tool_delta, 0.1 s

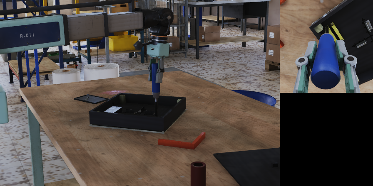R 49 378 1706, -11 99 -8, -61 0 80, 31. Base. Camera 583, -1 25 97, 100 2 0

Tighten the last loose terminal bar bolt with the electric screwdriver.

R502500499500499500490
